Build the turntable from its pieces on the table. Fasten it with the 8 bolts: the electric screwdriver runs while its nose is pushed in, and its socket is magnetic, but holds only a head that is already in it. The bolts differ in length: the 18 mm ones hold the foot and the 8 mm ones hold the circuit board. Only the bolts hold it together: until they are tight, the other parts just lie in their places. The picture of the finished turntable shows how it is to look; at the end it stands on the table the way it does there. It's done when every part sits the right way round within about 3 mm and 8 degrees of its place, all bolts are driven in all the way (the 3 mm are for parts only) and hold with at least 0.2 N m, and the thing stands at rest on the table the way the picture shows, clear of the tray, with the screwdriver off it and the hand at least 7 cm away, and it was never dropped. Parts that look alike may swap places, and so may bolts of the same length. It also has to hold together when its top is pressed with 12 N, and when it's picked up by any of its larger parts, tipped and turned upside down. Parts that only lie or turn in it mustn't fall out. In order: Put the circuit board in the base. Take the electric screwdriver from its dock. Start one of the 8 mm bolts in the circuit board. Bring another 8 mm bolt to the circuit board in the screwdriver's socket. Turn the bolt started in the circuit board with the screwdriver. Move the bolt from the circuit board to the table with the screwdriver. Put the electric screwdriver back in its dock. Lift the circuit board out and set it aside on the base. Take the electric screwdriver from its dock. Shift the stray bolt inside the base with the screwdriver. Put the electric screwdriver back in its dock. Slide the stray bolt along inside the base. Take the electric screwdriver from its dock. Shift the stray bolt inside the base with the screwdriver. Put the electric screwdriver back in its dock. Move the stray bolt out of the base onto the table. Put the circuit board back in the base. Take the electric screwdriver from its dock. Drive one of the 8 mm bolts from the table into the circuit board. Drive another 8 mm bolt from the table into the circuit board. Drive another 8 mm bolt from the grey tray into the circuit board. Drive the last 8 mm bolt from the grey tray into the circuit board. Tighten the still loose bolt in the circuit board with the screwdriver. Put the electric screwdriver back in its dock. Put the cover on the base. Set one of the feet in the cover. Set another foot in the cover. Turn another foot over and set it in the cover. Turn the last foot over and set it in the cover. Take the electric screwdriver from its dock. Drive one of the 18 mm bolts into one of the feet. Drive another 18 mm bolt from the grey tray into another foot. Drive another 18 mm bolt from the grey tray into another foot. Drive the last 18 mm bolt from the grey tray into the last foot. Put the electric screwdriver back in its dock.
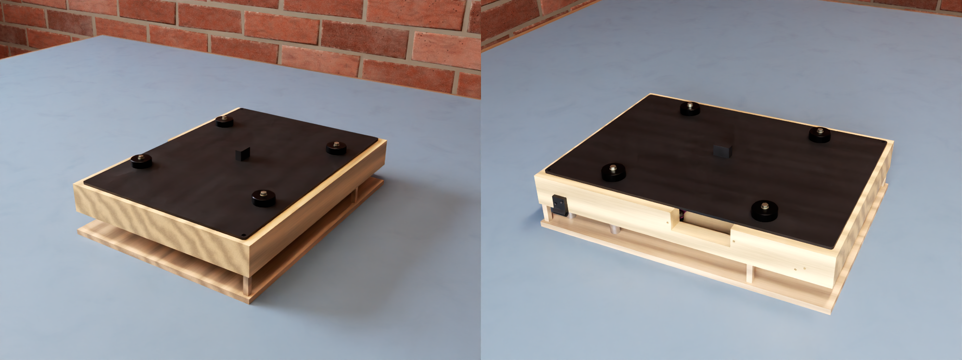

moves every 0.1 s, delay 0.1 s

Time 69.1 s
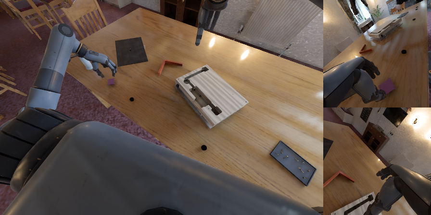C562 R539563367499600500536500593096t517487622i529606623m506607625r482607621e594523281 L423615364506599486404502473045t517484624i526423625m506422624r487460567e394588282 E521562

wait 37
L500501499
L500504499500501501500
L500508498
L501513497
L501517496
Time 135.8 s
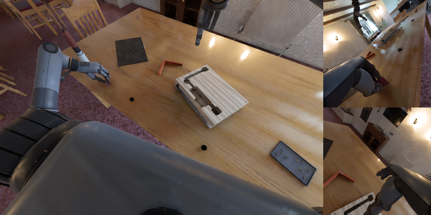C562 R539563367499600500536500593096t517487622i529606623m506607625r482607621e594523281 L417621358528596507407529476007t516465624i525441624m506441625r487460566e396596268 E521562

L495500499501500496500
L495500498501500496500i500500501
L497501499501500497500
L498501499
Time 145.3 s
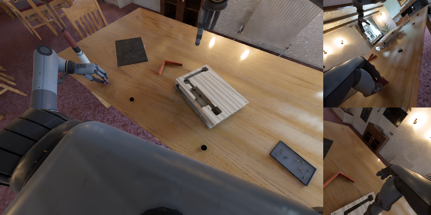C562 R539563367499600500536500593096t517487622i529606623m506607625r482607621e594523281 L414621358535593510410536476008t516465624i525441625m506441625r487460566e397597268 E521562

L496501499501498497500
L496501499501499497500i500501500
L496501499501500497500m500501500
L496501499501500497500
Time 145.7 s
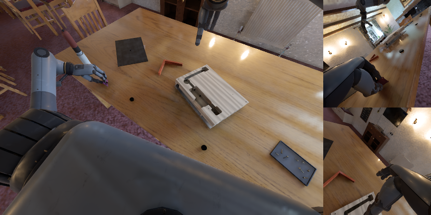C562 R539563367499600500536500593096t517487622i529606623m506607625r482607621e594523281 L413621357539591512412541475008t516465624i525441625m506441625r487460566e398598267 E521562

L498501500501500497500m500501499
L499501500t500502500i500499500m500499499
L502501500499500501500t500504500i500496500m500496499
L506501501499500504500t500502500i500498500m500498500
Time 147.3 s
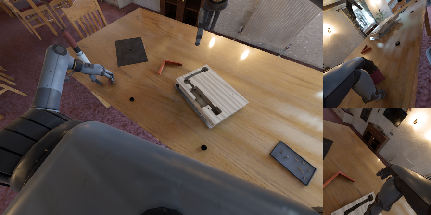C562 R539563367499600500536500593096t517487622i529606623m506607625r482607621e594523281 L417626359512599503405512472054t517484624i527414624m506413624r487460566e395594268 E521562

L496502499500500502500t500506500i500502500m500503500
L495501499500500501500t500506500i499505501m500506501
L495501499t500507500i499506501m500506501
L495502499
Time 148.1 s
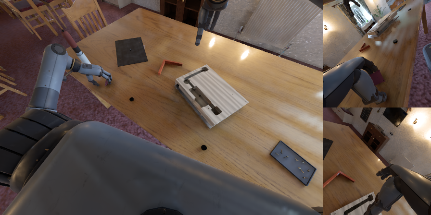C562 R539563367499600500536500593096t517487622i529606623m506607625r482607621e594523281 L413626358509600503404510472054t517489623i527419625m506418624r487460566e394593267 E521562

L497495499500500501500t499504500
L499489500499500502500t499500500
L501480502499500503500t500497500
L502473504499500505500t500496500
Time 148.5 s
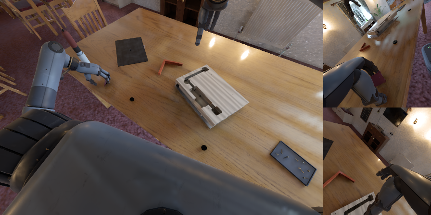C562 R539563367499600500536500593096t517487622i529606623m506607625r482607621e594523281 L412621358506600502404507472056t516491623i527419625m506418624r487460566e393592268 E521562

L502476503499500504500
L502484501499500503500
L501492501
L500497500
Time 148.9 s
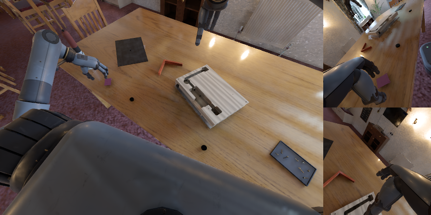C562 R539563367499600500536500593096t517487622i529606623m506607625r482607621e594523281 L412614359501600501404501472054t516488623i527419625m506418624r487460566e391588271 E521562

hold
hold
hold
hold
hold
hold
L500500500
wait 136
L501501500500501500500t500496500i500504500m500504500
L505503501500502500500t500491500i499509500m500509500
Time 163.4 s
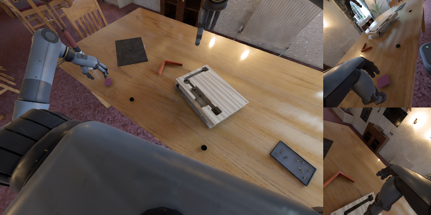C562 R539563367499600500536500593096t517487622i529606623m506607625r482607621e594523281 L412614359501600501404502472053t516488623i527419625m506419624r487460566e391588271 E521562

L509506502500504500500t501495500i500502500m500502500
L514511503500507500500t501484498i499507499m500507499r500500498
L517514503500508500500t502473493i499513497m500512496r500500497
L514514502500506500500t503468490i499517496m500517495r500500497
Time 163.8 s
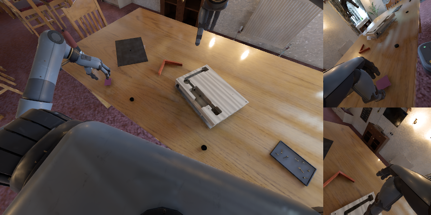C562 R539563367499600500536500593096t517487622i529606623m506607625r482607621e594523281 L417617360501600500402502480033t517476623i526426624m506426624r487460565e392589273 E521562

L509511501500504500500t502477492i499514497m500514496r500500497
L504508500t498519505i501493502m500494503r500500503
L501506499
hold
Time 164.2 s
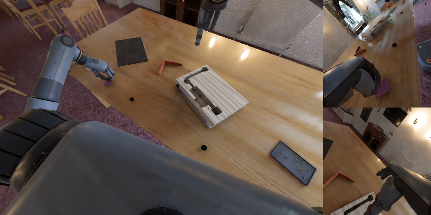C562 R539563367499600500536500593096t517487622i529606623m506607625r482607621e594523281 L421622360501600500401501485000t518455617i525439622m506439621r487460563e393590274 E521562

L500501500t500509502
hold
hold
hold
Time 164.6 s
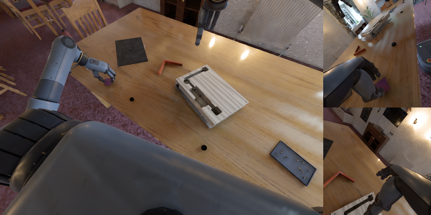C562 R539563367499600500536500593096t517487622i529606623m506607625r482607621e594523281 L421623360501600500401501485032t517478624i526429624m506430624r487460567e393591274 E521562

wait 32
L500501500
L501502499500501501500
L501503499
L500503500
L499503500
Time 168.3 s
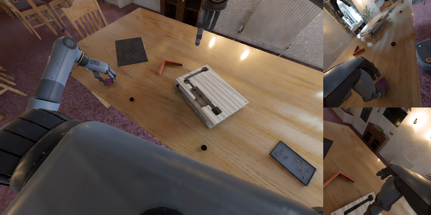C562 R539563367499600500536500593096t517487622i529606623m506607625r482607621e594523281 L421624360501600500401501486032t517478624i526429624m506430624r487460567e393591274 E521562

L498502499
L497502499
L497502499
L497502499
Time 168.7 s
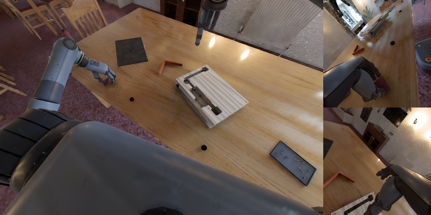C562 R539563367499600500536500593096t517487622i529606623m506607625r482607621e594523281 L420625359501600500401501486032t517478624i526429624m506430624r487460567e393591274 E521562

L497502499
L497503500
L498503500t500499500
L498502500t500494500i500504501m500504501
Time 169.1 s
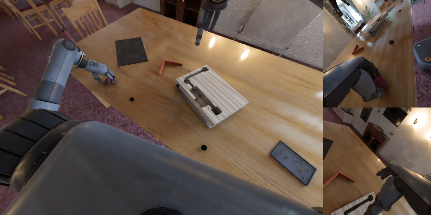C562 R539563367499600500536500593096t517487622i529606623m506607625r482607621e594523281 L418626359501600500401501486032t517478624i526429624m506430624r487460567e393591273 E521562

L497501499
L498499499i500505500m500504500
L499498500t500496499m500502499
L499498500t500492498i500504498m500504498r500500497
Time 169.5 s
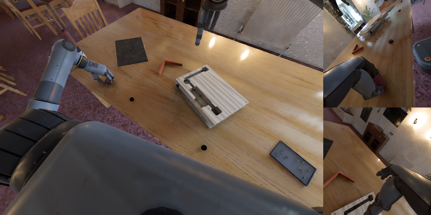C562 R539563367499600500536500593096t517487622i529606623m506607625r482607621e594523281 L417626359501600500401501486022t517472624i525434625m506434624r487460567e393591273 E521562

L499498500t500501500i500501500m500501500r500499500
L499498500501500499500t500502501r500500501
L499498500501500498500t500504501i500498501m500499501
L499497499500500498500t500501500i500501500
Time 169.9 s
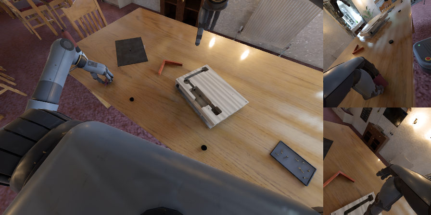C562 R539563367499600500536500593096t517487622i529606623m506607625r482607621e594523281 L417625359502600501401502486020t517472624i525435625m506435624r487460567e393591273 E521562

L500497499500500498500t500495499i500503499m500502499r500500499
L499497500500500498500t501491498i500505499m500504499r500500497
L497496500500500498500t501490498i500505499m500505499
L496496500501500498500m500504499r500500497
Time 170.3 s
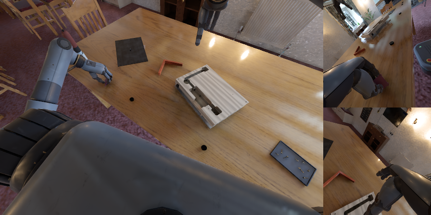C562 R539563367499600500536500593096t517487622i529606623m506607625r482607621e594523281 L416624359505600501401505486009t518464622i525439624m506438624r487460565e393591273 E521562

L496496500501500498500t500495499i500503499m500503499r500500497
L497496499500500497500t500498500i500501500r500500497
L498496499t500498500i500502500m500502500r500500497
L497497500500500498500t500498499i500502500m500502500r500500497
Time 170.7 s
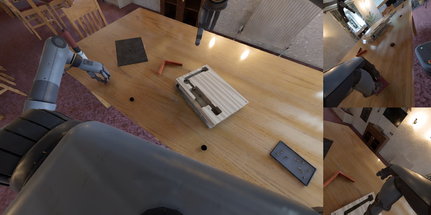C562 R539563367499600500536500593096t517487622i529606623m506607625r482607621e594523281 L415622359509600502401509486003t518460621i525441623m506441623r487460561e393591273 E521562

L495498500500500498500t500497499i500503500m500502500
L495498499500500498500m500502500r500499497
L495498499501500497500
L495498499i500502499
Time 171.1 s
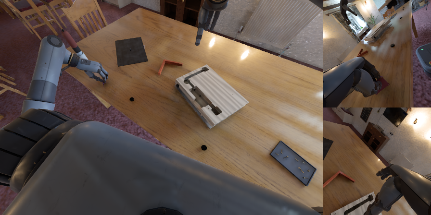C562 R539563367499600500536500593096t517487622i529606623m506607625r482607621e594523281 L413621359513599503402513486000t518459621i524443624m506443623r487459558e393591273 E521562

L496499499500500498500t500497499m500502499r500499499
Li500502499
Lr500498499
Lm500501500
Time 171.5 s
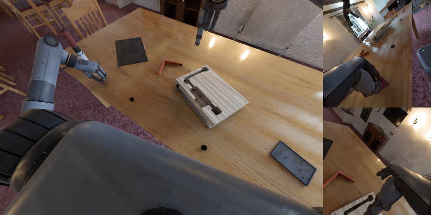C562 R539563367499600500536500593096t517487622i529606623m506607625r482607621e594523281 L412621358514599503402515486000t517459621i524444623m506444623r486458556e393591273 E521562

hold
hold
hold
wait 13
Lt501497500
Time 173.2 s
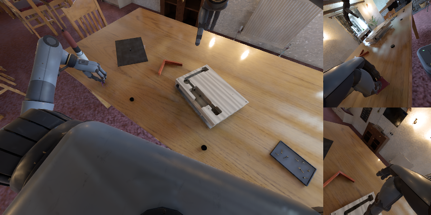C562 R539563367499600500536500593096t517487622i529606623m506607625r482607621e594523281 L412621358514599503402514486000t517459621i524444623m506444623r486457556e393591273 E521562

hold
Li500502500m500502499
hold
Lt500499500m500502500
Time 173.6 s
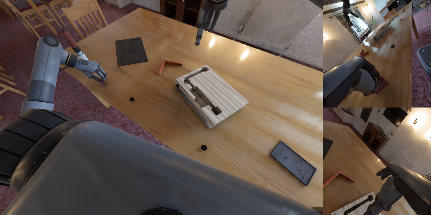C562 R539563367499600500536500593096t517487622i529606623m506607625r482607621e594523281 L412621358514599503402514486000t518458622i524443624m506444623r486457556e393591273 E521562

Lt500501500i500501500m500501500r500501501
Lm500500501r500501502
Lt500502500r500501503
Lt500502501i500499500m500499500r500501504
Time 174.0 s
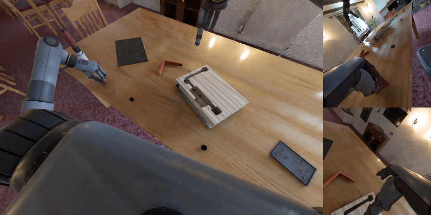C562 R539563367499600500536500593096t517487622i529606623m506607625r482607621e594523281 L412621359514599503402515486000t518460622i524444624m506444624r487458558e393591273 E521562

Lt499502501m500499500r500501504
Lt499502501r500501503
Lt499503501i500498501m500498501r500501505
Lr500501505
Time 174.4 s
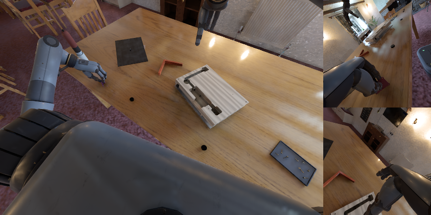C562 R539563367499600500536500593096t517487622i529606623m506607625r482607621e594523281 L412621358514599503402515486004t517463623i524442624m506443624r487459563e393591273 E521562

hold
hold
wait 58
Lt500499500i500502500m500501500
Lt500495500i499506500m500505500
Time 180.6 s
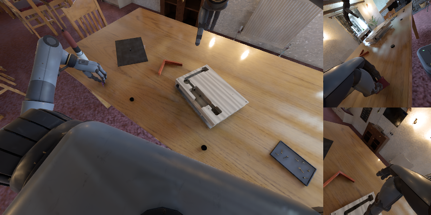C562 R539563367499600500536500593096t517487622i529606623m506607625r482607621e594523281 L412621358514599503402515486007t517464624i525441625m506441625r487460566e393591273 E521562

Li499507500
Lt500495500m500505500
Lt500497499i500503499m500501499
Lt501496498i500503498m500501499r500500498
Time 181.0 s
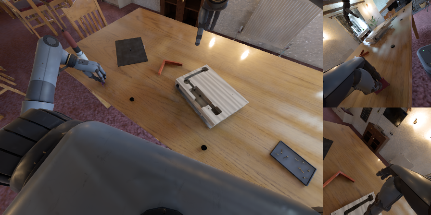C562 R539563367499600500536500593096t517487622i529606623m506607625r482607621e594523281 L412621359514599503402515486000t516461624i524446626m506446625r487460566e393591273 E521562

Lr500500497
hold
Lr500500497
L499499500500500498500r500499498
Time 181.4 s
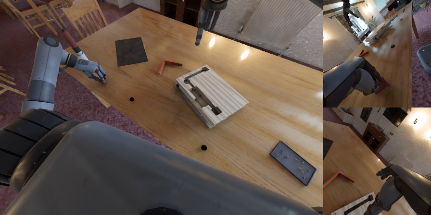C562 R539563367499600500536500593096t517487622i529606623m506607625r482607621e594523281 L412621358514599503402514486000t517461623i524446625m506446624r487460564e393591273 E521562

L498499499501500495500r500499498
L497500499502500492500
L495501499502500489500
L494501499502500486500
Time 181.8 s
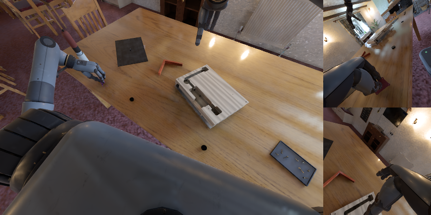C562 R539563367499600500536500593096t517487622i529606623m506607625r482607621e594523281 L411621358523597504404524486000t517461623i524446625m506446625r487459561e394592273 E521562

L493501498503500485500
L493502498503500485500
L494503499502500485500e502501504
L494503499502500485500e498496503
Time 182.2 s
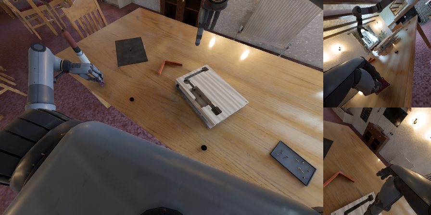C562 R539563367499600500536500593096t517487622i529606623m506607625r482607621e594523281 L409621358545589508412546488000t517461623i524446625m506446624r487459561e396594274 E521562

L494503498503500486500
L495503498502500488500e501499505
L497503499501500490500
L498502499501500493500e498497503
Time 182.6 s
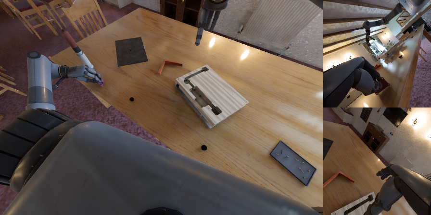C562 R539563367499600500536500593096t517487622i529606623m506607625r482607621e594523281 L407622357562578511423563490000t517461623i524446625m506446624r487459561e396593276 E521562

L498501499501500496500
hold
Le498497500
L500500500500500500500
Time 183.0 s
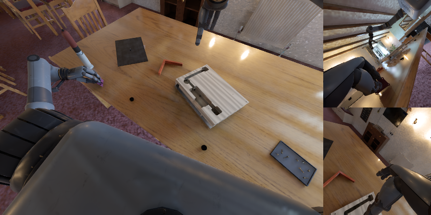C562 R539563367499600500536500593096t517487622i529606623m506607625r482607621e594523281 L406622357566574512427567490000t517461623i524446625m506446624r487459561e395592277 E521562

Lt500497499
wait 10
Lm500502499
hold
hold
hold
